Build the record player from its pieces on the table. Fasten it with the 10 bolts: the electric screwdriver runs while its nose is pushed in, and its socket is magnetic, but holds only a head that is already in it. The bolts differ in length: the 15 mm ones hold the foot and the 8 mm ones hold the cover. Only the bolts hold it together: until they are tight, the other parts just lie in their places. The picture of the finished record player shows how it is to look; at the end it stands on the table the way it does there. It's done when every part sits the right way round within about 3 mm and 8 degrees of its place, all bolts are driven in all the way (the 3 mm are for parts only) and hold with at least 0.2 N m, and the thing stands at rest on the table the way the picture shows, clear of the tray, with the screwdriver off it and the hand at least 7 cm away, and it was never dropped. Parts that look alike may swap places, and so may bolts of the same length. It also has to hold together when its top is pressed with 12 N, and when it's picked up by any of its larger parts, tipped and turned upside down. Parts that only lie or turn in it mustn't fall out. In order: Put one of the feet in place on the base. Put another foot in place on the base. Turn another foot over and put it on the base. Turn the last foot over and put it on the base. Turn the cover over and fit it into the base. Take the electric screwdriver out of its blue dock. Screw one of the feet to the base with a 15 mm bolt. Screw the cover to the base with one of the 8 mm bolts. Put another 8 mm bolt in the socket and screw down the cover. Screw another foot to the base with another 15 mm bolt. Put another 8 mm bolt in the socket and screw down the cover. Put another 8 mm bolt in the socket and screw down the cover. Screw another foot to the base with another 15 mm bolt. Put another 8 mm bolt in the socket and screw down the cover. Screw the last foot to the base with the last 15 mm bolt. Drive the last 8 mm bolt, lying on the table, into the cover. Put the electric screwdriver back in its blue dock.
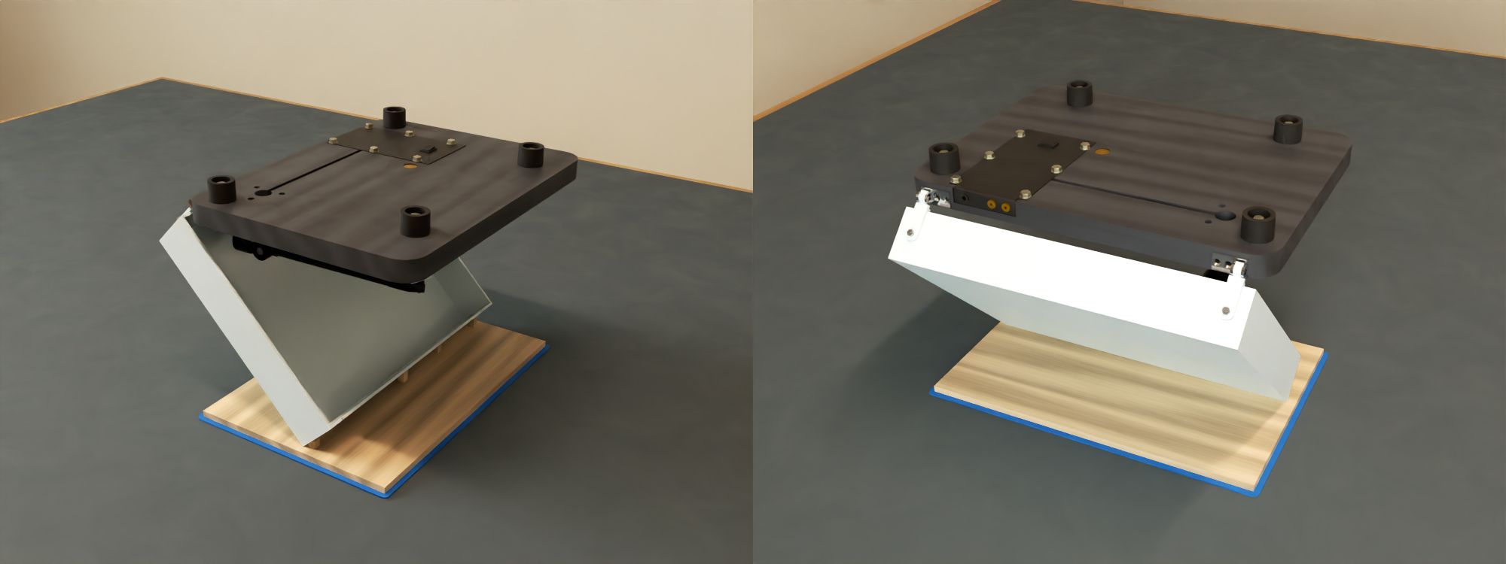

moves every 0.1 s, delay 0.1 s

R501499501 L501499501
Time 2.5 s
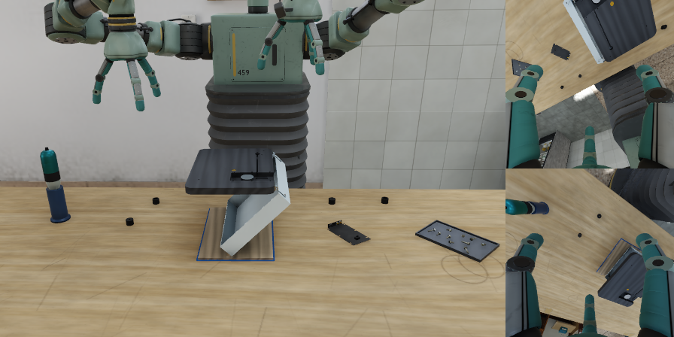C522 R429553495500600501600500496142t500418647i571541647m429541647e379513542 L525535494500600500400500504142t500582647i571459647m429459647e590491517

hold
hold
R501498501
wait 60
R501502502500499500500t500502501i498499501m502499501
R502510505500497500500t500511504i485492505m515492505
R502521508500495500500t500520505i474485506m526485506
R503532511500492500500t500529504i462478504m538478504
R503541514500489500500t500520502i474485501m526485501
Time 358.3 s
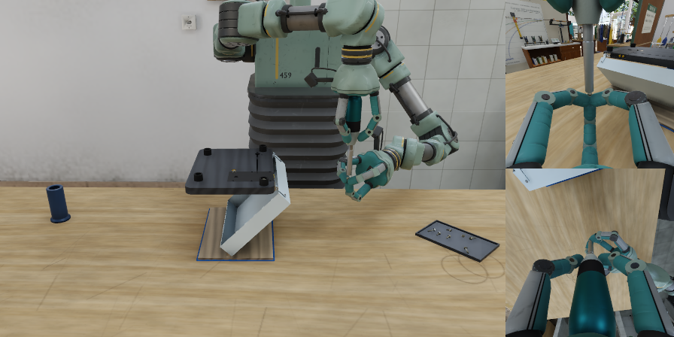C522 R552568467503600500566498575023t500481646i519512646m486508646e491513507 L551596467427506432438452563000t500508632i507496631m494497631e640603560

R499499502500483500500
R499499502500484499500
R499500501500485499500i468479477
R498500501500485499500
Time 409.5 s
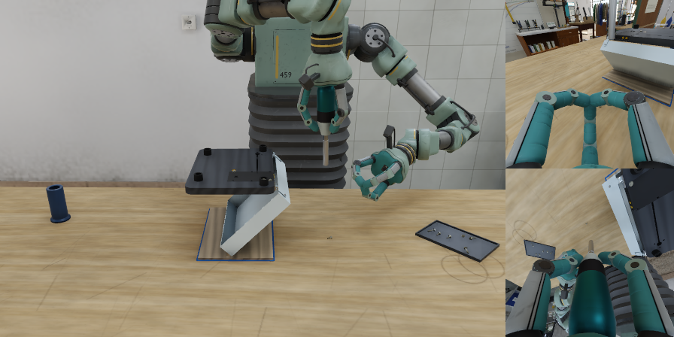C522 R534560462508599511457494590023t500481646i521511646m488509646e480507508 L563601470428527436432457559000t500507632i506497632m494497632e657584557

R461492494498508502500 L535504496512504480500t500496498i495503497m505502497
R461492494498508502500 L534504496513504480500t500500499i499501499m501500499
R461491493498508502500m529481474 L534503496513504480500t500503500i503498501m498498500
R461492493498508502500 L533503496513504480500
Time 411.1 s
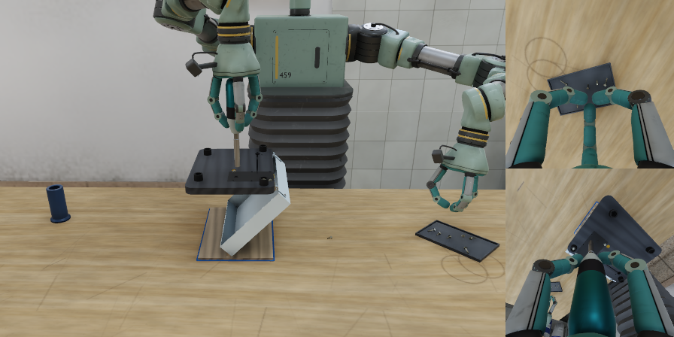C522 R492556452502600502487498599023t500481646i521511646m487509646e455505513 L612612463486598487420496559010t500513633i511494633m489493633e656547531

R494507501m530482475 L523508497511504481500
R496508501 L520509497511504482500
R498505502 L518514498508502485500
R499502502 L516519498506502490500
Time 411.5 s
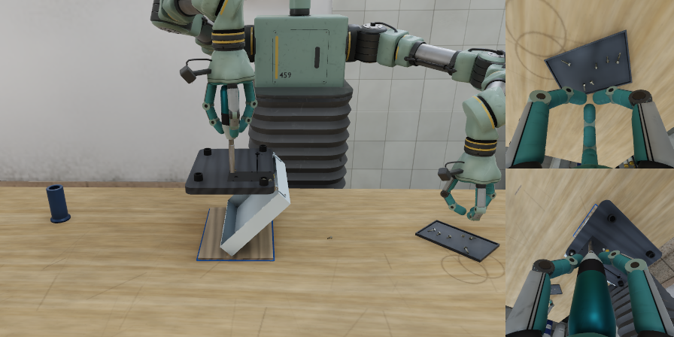C522 R490560451502600502488498599023t500481646i521511646m487509646e454507512 L621616462507600501423505563011t500514633i511493633m488493632e649544523

L512521499503501494500
Rm530482474 L507521500502501496500
L502515501
hold
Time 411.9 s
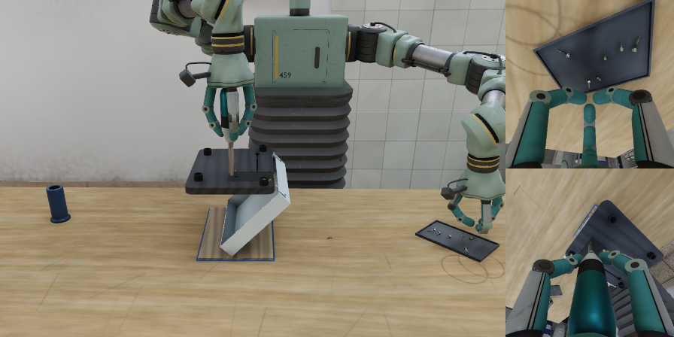C522 R490560451502600502488498599023t500481646i521511646m487509646e454507512 L626623462515599505424508565012t500514633i511493633m488493632e646547521

L499501501500500499500
hold
hold
hold
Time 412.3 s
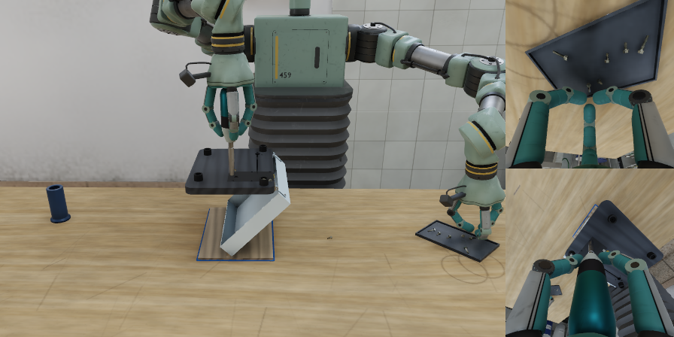C522 R490560451502600502488498599023t500481646i521511646m487509646e454507512 L626625462516599506424509565012t500514633i511493633m488493632e645548520

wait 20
Ri467480476
hold
hold
hold
hold
hold
Rt500525486
hold
hold
hold
hold
hold
hold
hold
hold
hold
hold
R500500502499500500500 L499502501
R500502502 L499505502
L499507502
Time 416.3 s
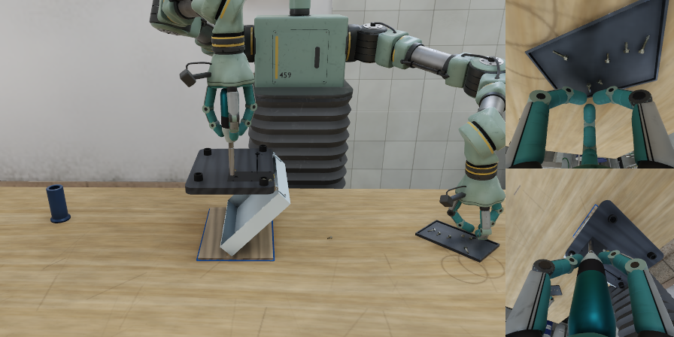C522 R490561451502600502488499599023t500481646i521510646m488509646e453507512 L626626462516599506424509565012t500514633i511493633m488493632e645548520

R499502503 L499507502
L500506501
R499501502 L500505501
hold
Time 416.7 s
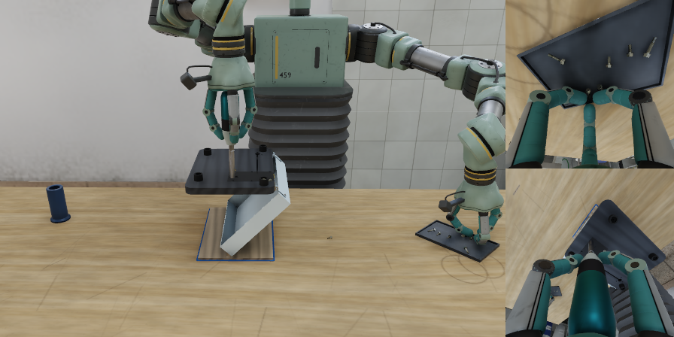C522 R490562452502600501488499599023t500481646i521510646m488509646e453508512 L626629462516599506424509565011t500514633i511493633m488493632e645550520

Li501500500
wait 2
Lm499500501
hold
Lm499500502
hold
Lt500499500i500501500m501501501
Lt500498499i497502498m502501499
R500499501 Lt500496497i494503496m505503497
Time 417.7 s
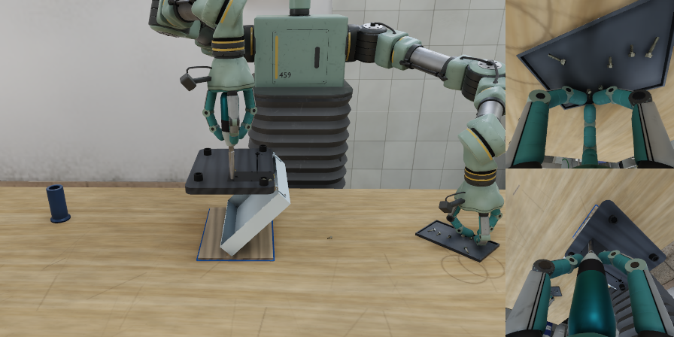C522 R490562452502600501488499599023t500481646i521510646m488509646e453508512 L626629462516599506424509565010t500513632i511494632m489494632e644550520

Lt500495497i492504495m507504496
Lt500497498i496502498m504502498
R499499502 Lt500497499i497502499m503502499
R499499502 Li497502498
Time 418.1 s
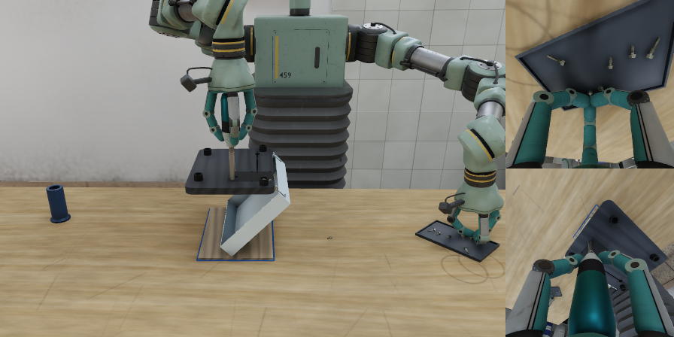C522 R490563451502600502488499599023t500481646i521510646m488509646e453508512 L626629462516599506424509565001t500509630i507496630m493496629e644550520

Lt500499500i498501499m501500500
R500498502
Li498501499m501500500
R500498503 L499499501t500499500
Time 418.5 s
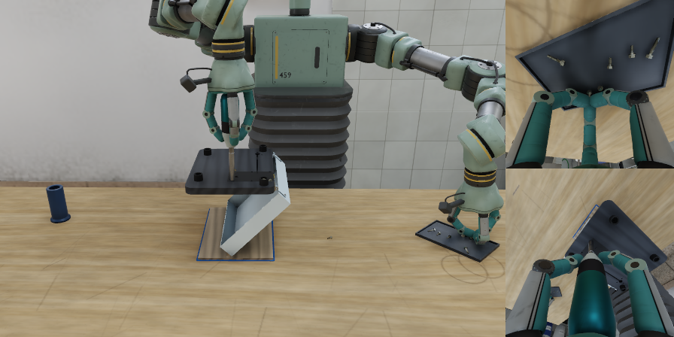C522 R490563451502600502488499599023t500481646i521510646m488509646e453508512 L626629462516599506424509565000t500509630i507496630m493496630e644550520

R499498503
R498498503
R497498502
R498498501
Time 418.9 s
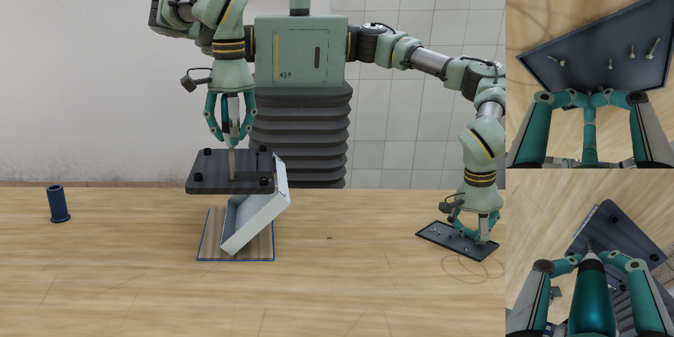C522 R490563452502600501488499599023t500481646i521510646m488509646e453508512 L626629462516599506424509565000t500509630i507496630m493496630e644550520

R499498500
hold
R501498501
R500499502 L499497501
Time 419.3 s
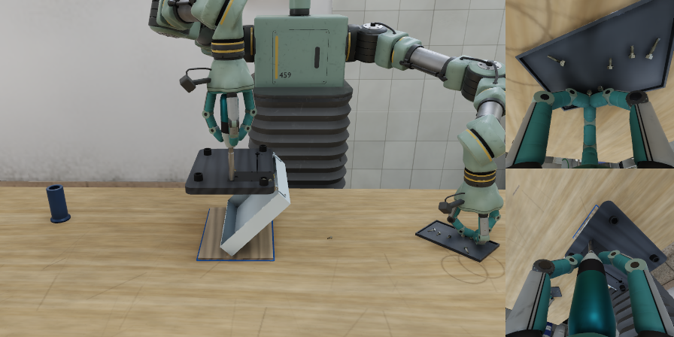C522 R490563451502600501488499599023t500481646i521510646m488509646e453508512 L626629462516599506424509565000t500509630i507496630m493496630e644550520

R500499503 L499495501
L499493501
L500491502t500498500
L500490502
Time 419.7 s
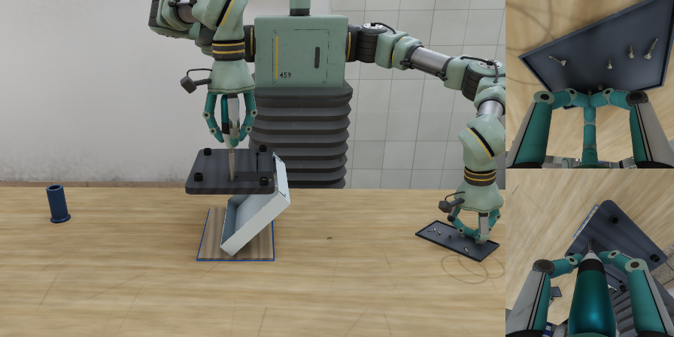C522 R490563451502600502488499599023t500481646i521510646m488509646e453508512 L626628461516599506424509565000t500508631i507496631m493496630e645549520

L500490502
L500491502m502501499
L500493502
hold
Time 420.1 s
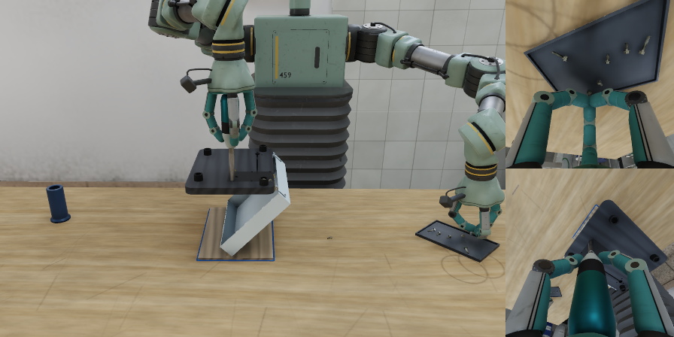C522 R490563451502600501488499599023t500481646i521510646m488509646e453508512 L626625462516599506424509565000t500508631i507495631m493496630e645548520

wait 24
Ri467481477
hold
R500499502
hold
R501499503
R500498503
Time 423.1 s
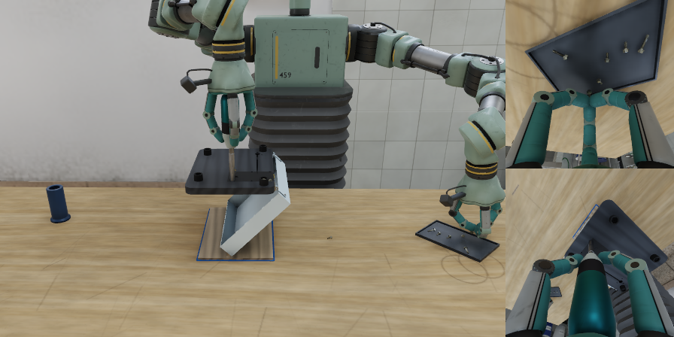C522 R490563451502600502488499599023t500481646i521510646m487509646e453509512 L626625462516599506424509565000t500508631i507495631m493496630e645547520

R499498503
hold
R498498501
hold
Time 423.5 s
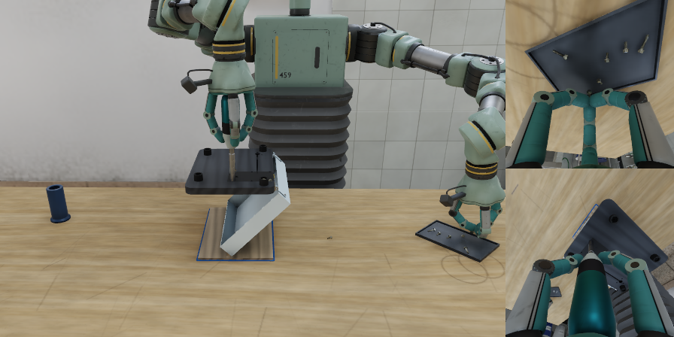C522 R490564452502600501488499599023t500481646i521510646m487509646e452509512 L626625462516599506424509565000t500508631i507495631m493496630e645547520

R499498500
R501498501
hold
R501498503
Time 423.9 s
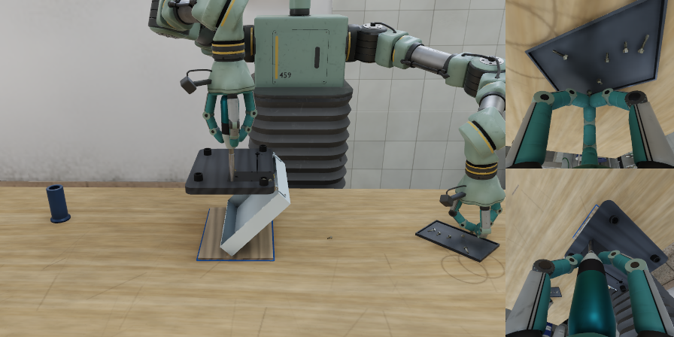C522 R490564451502600502488499599023t500481646i521510646m487509646e453509512 L626625462516599506424509565000t500508631i507495631m493496630e645547520

hold
R499498503t500526485
hold
R498499502
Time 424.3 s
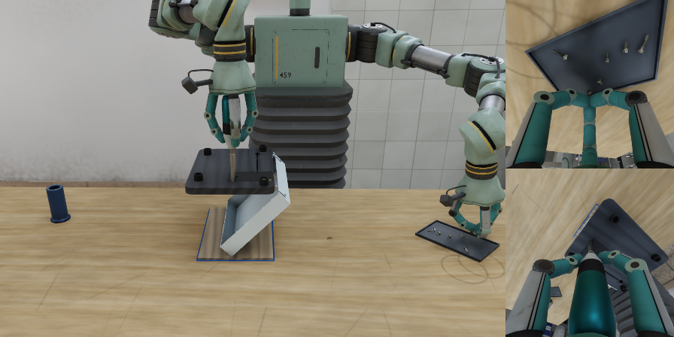C522 R490564452502600501488499599023t500481646i521511646m487509646e453509512 L626625462516599506424509565000t500508631i507495631m493496630e645547520

hold
hold
hold
hold
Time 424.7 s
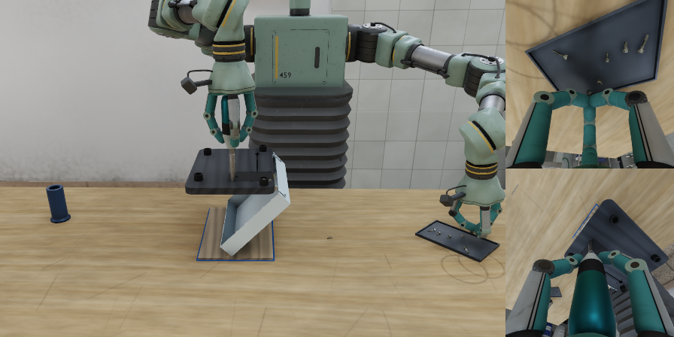C522 R490564452502600502488499599023t500481646i521511646m487509646e453509512 L626625462516599506424509565000t500508631i507495631m493496630e645547520

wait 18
R500498502
R500497502
hold
hold
hold
R499498503
R498498502
hold
R498498500
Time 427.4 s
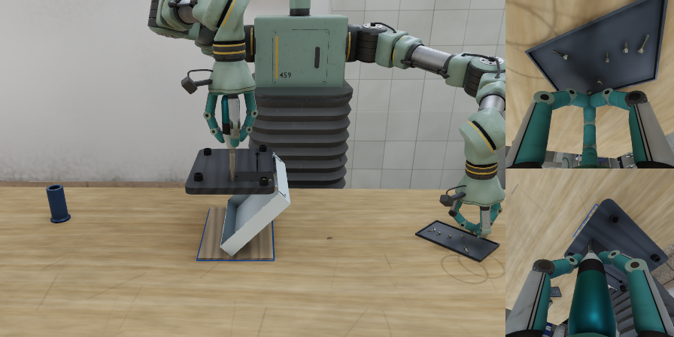C522 R490564452502600501488499599023t500481646i521511646m487509646e452509512 L626625462516599506424509565000t500508631i507495631m493496630e645547520

R500498500
hold
R501498502
R501498503
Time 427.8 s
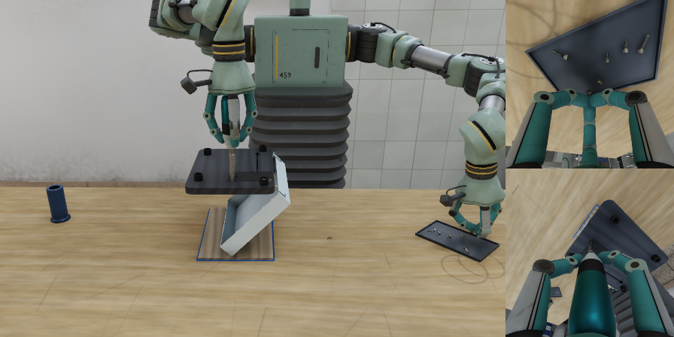C522 R490564451502600502488499599023t500481646i521511646m487509646e453509512 L626625462516599506424509565000t500508631i507495631m493496630e645547520

hold
R499498503 L499498501
R498499502
hold
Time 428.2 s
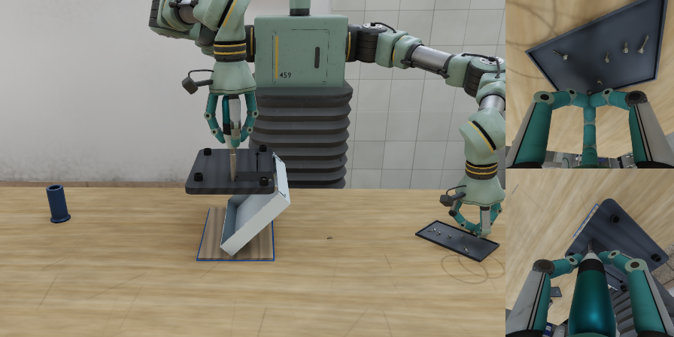C522 R490564452502600501488499599023t500481646i521511646m487509646e453509512 L626625462516599506424509565000t500508631i507495631m493496630e645547520

hold
hold
hold
hold
Rm529481475
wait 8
Rm530482475
hold
Ri467480477
hold
hold
hold
hold
hold
R499500502
R499501502
R499502502
R499504502
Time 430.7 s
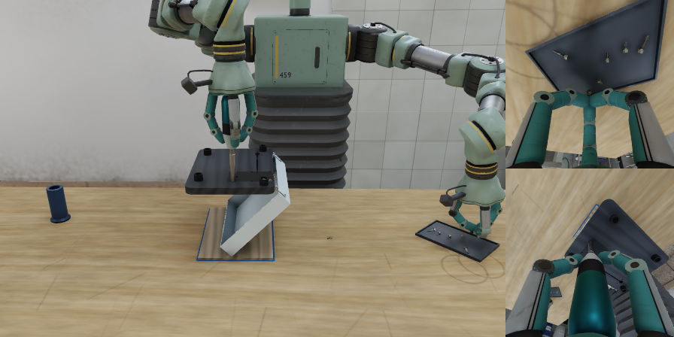C522 R490564452502600501488499599023t500481646i521510647m487509646e453509512 L626625462516599506424509565000t500508631i507495631m493496630e645547520

R499504502500501500500
hold
R498503502
hold
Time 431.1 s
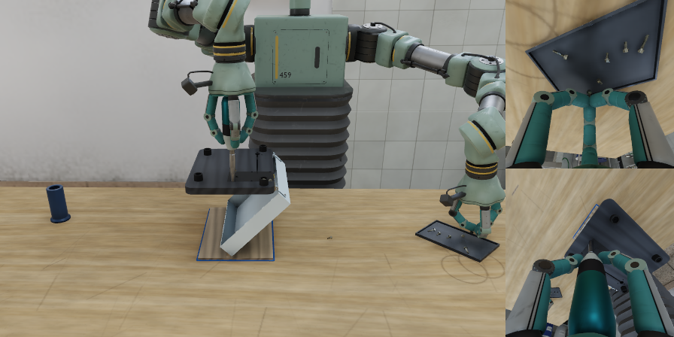C522 R490564452502600501489499599023t500481646i521510647m488509646e452509512 L626625462516599506424509565000t500508631i507495631m493496630e645547520

hold
hold
R499504501
hold
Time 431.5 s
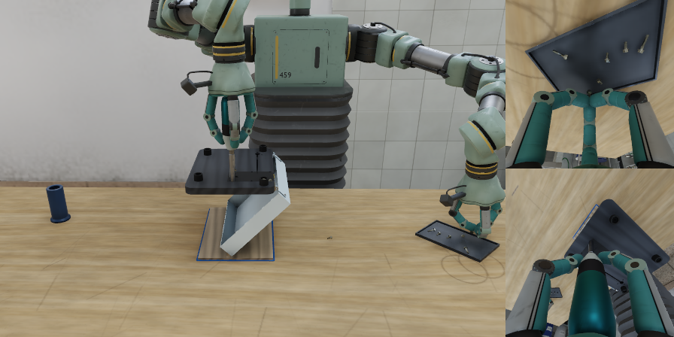C522 R490564452502600501489499599023t500481646i521510647m488509646e452509512 L626625462516599506424509565000t500508631i507495631m493496630e645547520

R500505501
hold
R499505503
hold
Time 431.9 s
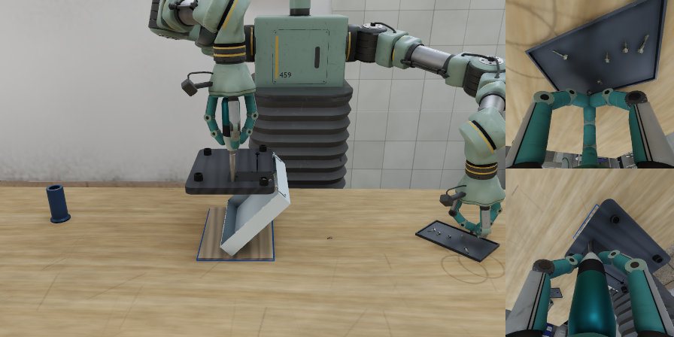C522 R490565452502600501489499599023t500481646i521510647m488509646e453509512 L626625462516599506424509565000t500508631i507495631m493496630e645547520

R498506503
R497506502m529481475
R498507501
hold
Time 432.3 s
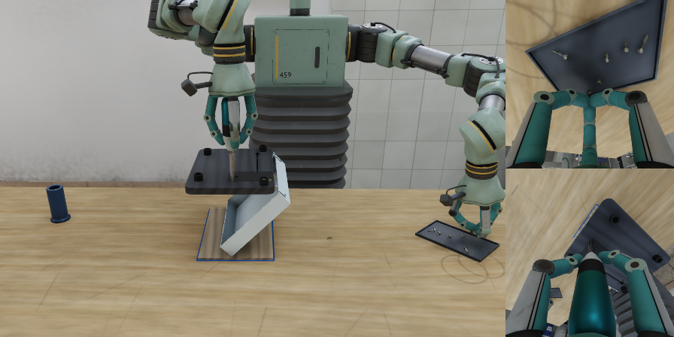C522 R490565452502600501489500599023t500481646i521510647m488509646e452510512 L626625462516599506424509565000t500508631i507495631m493496630e645547520

R499508501
R499509501
hold
R499510501
